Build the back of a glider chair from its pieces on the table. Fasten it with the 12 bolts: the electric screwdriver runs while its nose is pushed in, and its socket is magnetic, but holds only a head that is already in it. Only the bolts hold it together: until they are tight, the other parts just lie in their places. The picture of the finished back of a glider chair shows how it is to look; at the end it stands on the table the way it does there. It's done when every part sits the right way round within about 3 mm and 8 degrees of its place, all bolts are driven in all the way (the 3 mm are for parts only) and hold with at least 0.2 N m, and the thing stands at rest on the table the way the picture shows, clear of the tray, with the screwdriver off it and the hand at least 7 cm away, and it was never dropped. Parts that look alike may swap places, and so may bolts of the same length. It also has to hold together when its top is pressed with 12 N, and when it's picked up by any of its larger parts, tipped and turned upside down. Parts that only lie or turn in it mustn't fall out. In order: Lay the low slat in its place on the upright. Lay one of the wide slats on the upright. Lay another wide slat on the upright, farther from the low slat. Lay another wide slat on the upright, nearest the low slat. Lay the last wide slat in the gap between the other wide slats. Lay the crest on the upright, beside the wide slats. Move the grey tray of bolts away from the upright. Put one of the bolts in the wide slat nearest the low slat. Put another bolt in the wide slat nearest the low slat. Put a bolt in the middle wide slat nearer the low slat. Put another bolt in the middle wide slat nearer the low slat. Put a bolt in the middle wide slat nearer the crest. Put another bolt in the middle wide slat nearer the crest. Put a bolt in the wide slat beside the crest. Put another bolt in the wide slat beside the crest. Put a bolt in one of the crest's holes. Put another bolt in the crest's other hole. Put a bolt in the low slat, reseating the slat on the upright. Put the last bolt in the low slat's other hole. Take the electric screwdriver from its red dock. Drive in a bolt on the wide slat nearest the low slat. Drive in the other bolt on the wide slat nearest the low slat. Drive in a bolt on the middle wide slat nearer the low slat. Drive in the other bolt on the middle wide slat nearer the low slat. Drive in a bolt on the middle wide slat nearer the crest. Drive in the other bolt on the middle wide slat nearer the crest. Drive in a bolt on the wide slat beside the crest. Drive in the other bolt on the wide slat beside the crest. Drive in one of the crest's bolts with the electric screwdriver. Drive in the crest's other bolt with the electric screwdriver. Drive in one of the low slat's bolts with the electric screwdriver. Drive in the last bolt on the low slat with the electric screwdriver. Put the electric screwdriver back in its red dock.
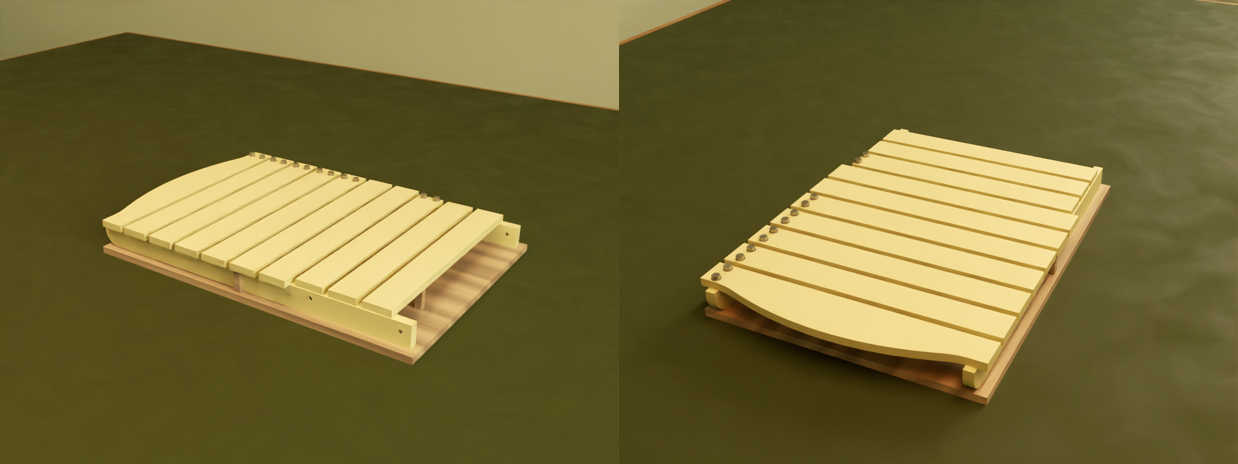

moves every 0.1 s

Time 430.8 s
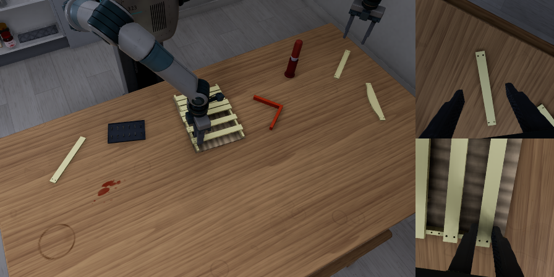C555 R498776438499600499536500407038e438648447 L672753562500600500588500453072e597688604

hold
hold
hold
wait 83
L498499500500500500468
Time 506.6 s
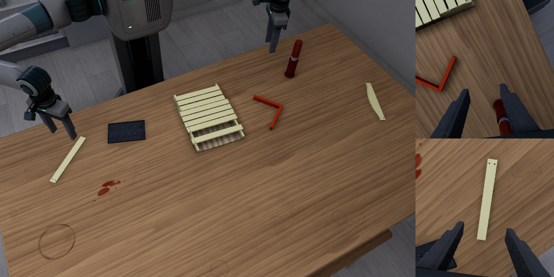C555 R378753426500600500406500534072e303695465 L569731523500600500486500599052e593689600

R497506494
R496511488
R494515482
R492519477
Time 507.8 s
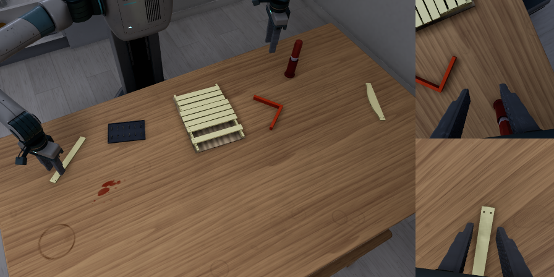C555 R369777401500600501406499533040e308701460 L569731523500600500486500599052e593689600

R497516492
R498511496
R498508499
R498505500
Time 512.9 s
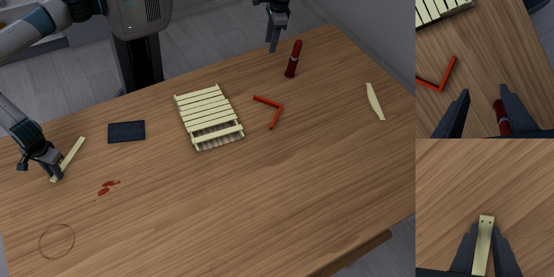C555 R368782400500600500406500533023e309703460 L569731523500600500486500599052e593689600

R502486501500501500500
R506482503
R515479506500503500500e506492494
R523477509500504500500
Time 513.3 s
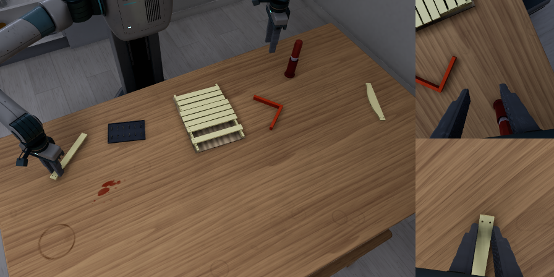C555 R372776401500600500407500535023e309701459 L569731523500600500486500599052e593690600

R534477512500506500500
R543480515501508500500
R550484517501510500500
R553487518500511500500
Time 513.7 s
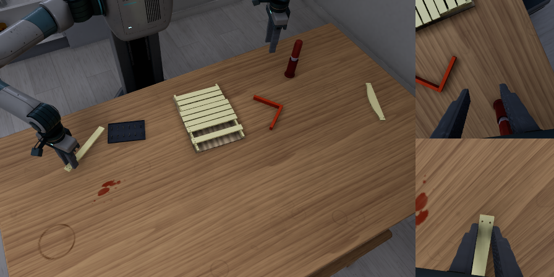C555 R387769406499600500411499545023e315699454 L569731523500600500486500599052e593690600

R555488520500511500500
R556488522500511500500e535496478
R557489524500511500500
R558490524500511499500
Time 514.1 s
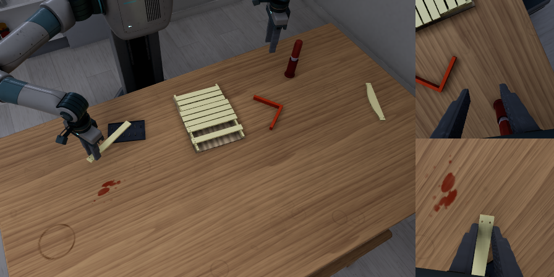C555 R407765413499600499418499557023e327698446 L569731523500600500486500599052e593689600

R558491524500511499500
R557490523500511499500e546495480
R556490522500511500500 Le500504497
R555491521500511500500e550494483
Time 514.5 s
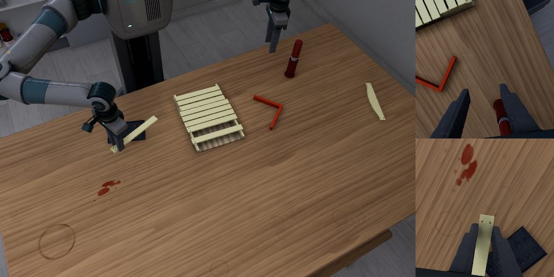C555 R428762421499600500427499568023e343697439 L569731523500600500486500599052e593688600

R556491521500511500500
R558489520500511499500
R558492521500511499500
R558494521500511499500
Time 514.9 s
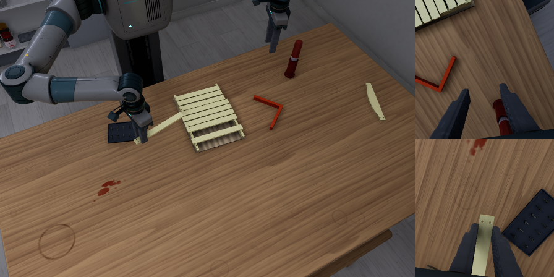C555 R449759428499600500437499578023e363695434 L569731523500600500486500599052e593689600

R557495520500511500500e558495495
R556495520500511500500
R556495521499511500500
R556496522499511499500
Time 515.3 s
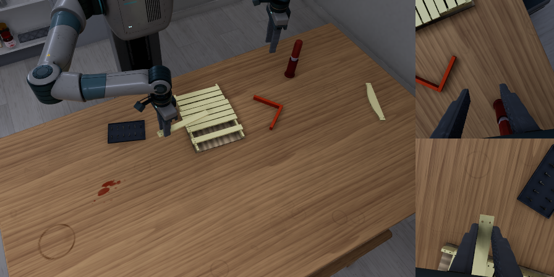C555 R470758435498600500449499586023e384693433 L570731523500600500486500599052e593689600

R556497522499511499500
R555497520500510499500
R548498517500509499500
R540498514499508499500
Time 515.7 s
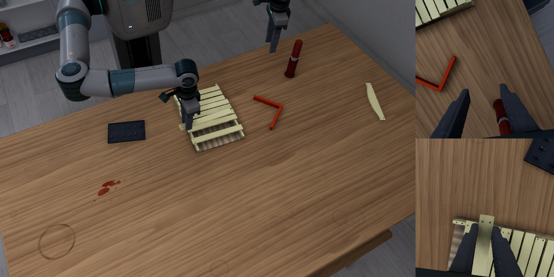C555 R489757442498600500460499592023e404693435 L570731523500600500486500599052e593689600

R528499510499506499500
R519498508
R510499504500502499500
hold
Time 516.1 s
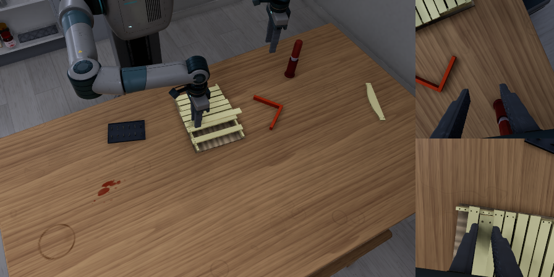C555 R496757444498600499464500593023e412693438 L569731523500600500486500599052e593689600

R500499501
hold
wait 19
R499502501
R499505501
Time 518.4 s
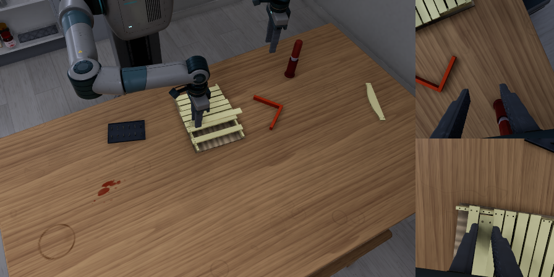C555 R496758445499600499464500593023e412693438 L569731523500600500486500599052e593689600

R499512502
R499518502
R499523502
R499524501
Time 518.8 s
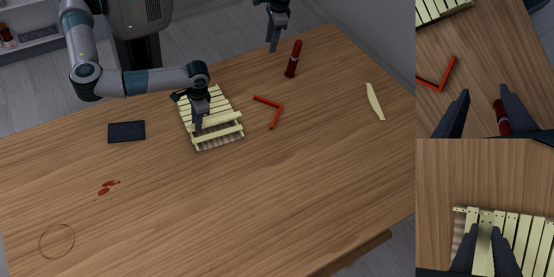C555 R496764445498600499464500593023e413696438 L569731523500600500486500599052e593689600

R499522501
R500519500499500499500
R500514500
R499511500
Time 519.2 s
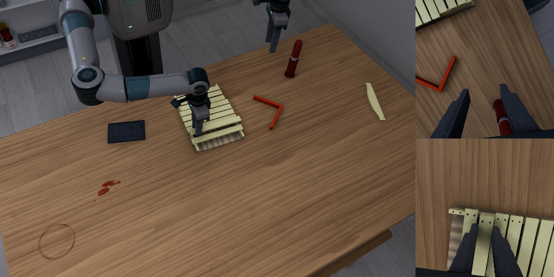C555 R497771445499600499464501593023e413701438 L569731523500600500486500599052e593689600

R498507500
R498504500
R499502501
hold
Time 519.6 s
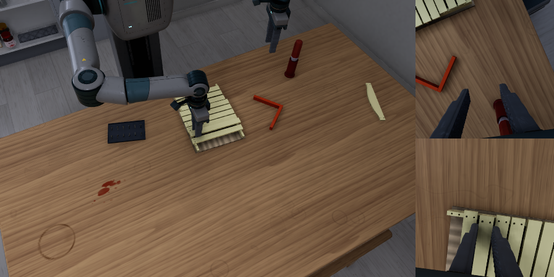C555 R496773445499600499464501593023e412702438 L569731523500600500486500599052e593689600

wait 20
R499499500500500500509
hold
R499500500
R498501500
R498502500
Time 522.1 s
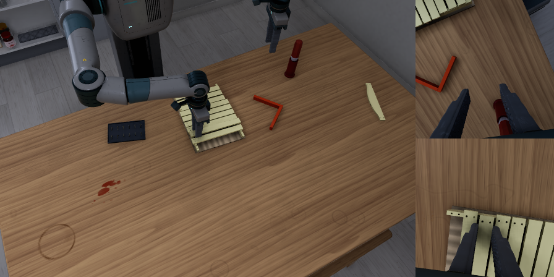C555 R497774445499600499464501593024e413702438 L569731523500600500486500599052e593689600

hold
R498501501
hold
hold
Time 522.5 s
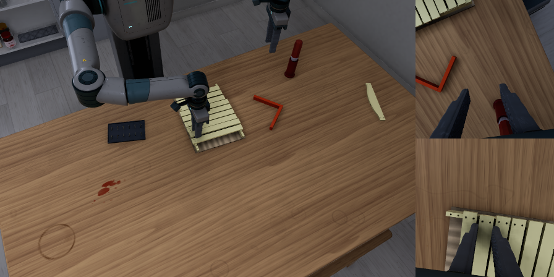C555 R496775445499600499464501593024e412703438 L569731523500600500486500599052e593689600

hold
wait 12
R499499500500500500514
R499499500500500500506
hold
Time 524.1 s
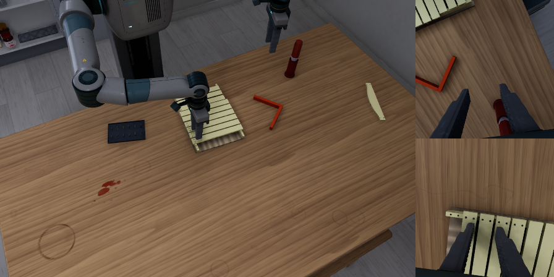C555 R496775445499600499464501593029e412703438 L569731523500600500486500599052e593689600

R499499501500500500497
hold
hold
R499499500
hold
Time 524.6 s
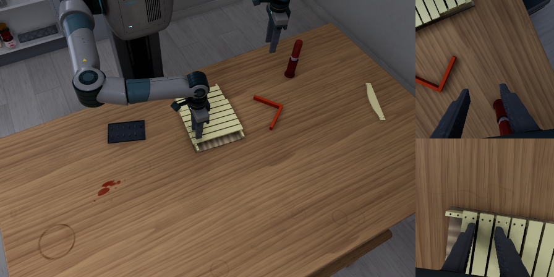C555 R496775445499600499464501593035e413703438 L569731523500600500486500599052e593689600

R499499500500500500497
hold
R499499501500500500497
hold
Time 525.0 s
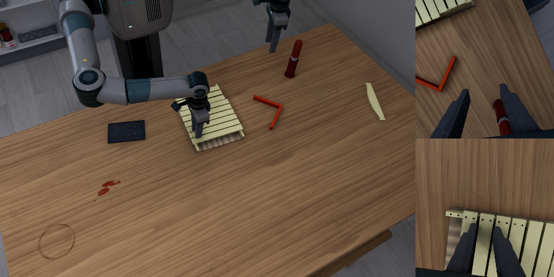C555 R496775445498600499464501593028e413703438 L569731523500600500486500599052e593689600

hold
hold
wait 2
R499499500500500500504
hold
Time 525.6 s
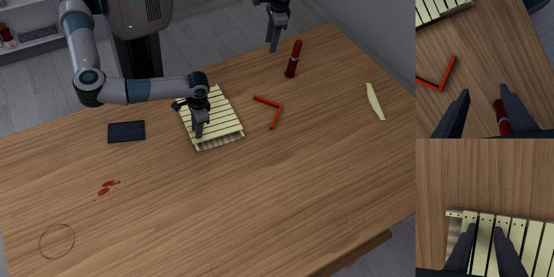C555 R496775445498600499464500593032e413703438 L569731523500600500486500599052e593689600

R498499500500500500497
hold
hold
hold
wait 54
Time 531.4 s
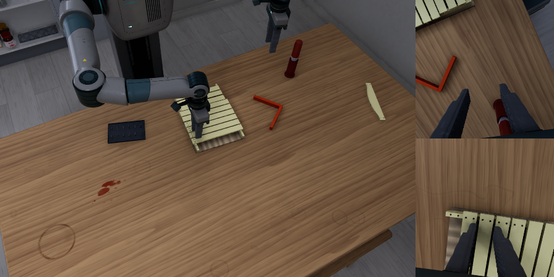C555 R496775445498600499464500593029e413703438 L569731523500600500486500599052e593689600

R499498501 L499499499500499500520
R499496500 L502501496500496500500
R500492500 L505503491500493500500
R500487500 L509507483500487500500
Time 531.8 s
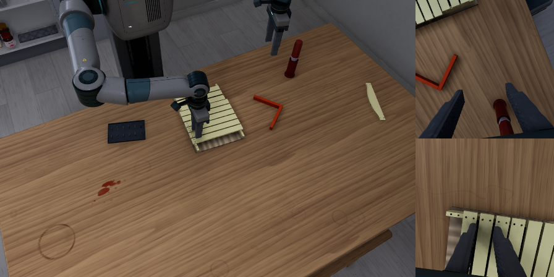C555 R496774445498600499464500593029e413702438 L570732522500600500482500598072e593689599

R499480500500500500537 L514510476500481500500
R499472499 L519513468500475500500
R499466499 L524515462500470499500
R499461500 L526516457500466499500
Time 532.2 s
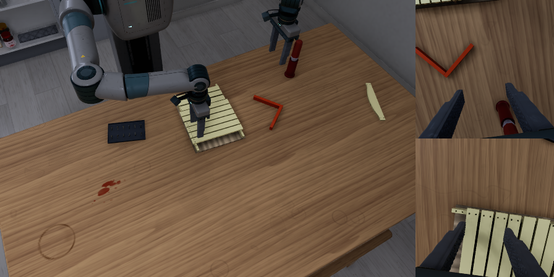C555 R496765445498600499464500593066e413697438 L577737511499600501455499589072e593691591

R498460501 L527516454499465499500
R498463501 L527516452499464499500
R497469501 L527516452499464499500e493502458
R498477501e501486502 L526517453499464499500
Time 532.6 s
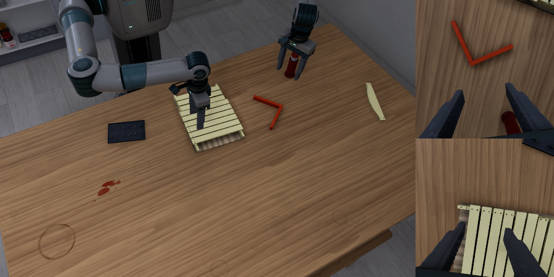C555 R496752445498600499464501593066e413690438 L587743494499600501421499561072e592693577

R498485501 L526517454499464498500
L526515455499465498500
L524516458499467498500
L521515463499471499500
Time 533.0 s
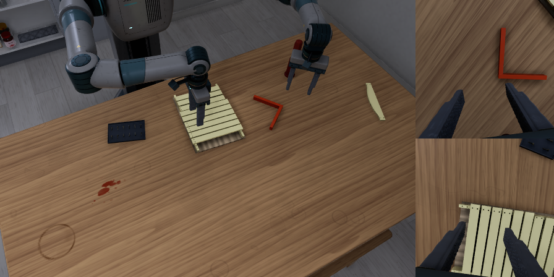C555 R496749445498600499464500593066e413687438 L596749478499600501403499522072e588693561

L517512470499477499500
L512508478499483499500
L508504486499489498500
L504501493
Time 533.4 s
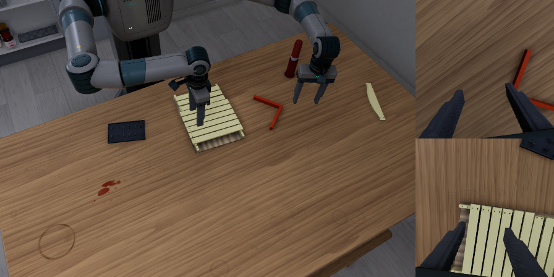C555 R496749445498600499464500593066e413687438 L602753469499600500400499498072e584694552

L501500497500498499500
L499499500
hold
hold
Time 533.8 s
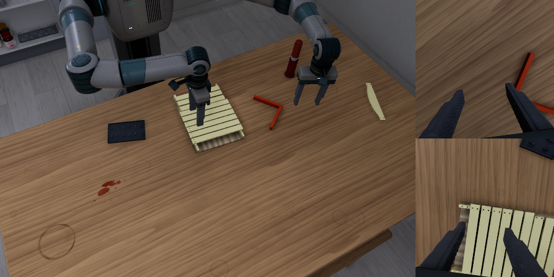C555 R496749445498600499464500593066e413687438 L602754468500600500400500497072e583694551

hold
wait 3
B500501500
B502506500
B504515500
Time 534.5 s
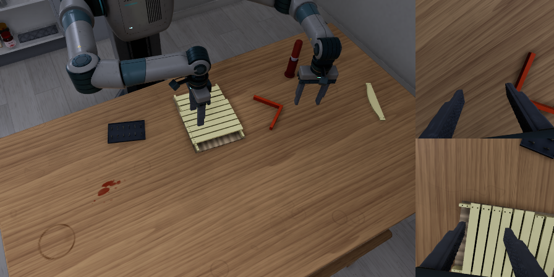C555 R497748445498600499464500593066e414687439 L603753469501600500400501497072e585694551

B506526500
R502500502500500500500 B509536500
R502499502 B511544500
L501500501 B513551500
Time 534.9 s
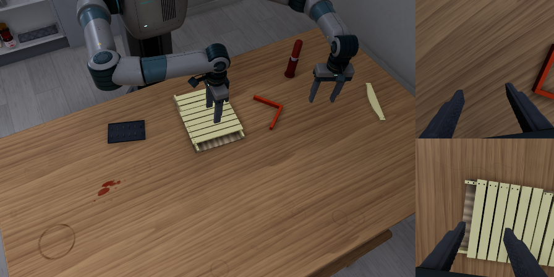C555 R515749449499600499464500593066e428687442 L621754473500600501400500497072e599694554

B515557500
B516561500
B516564500
B516565500
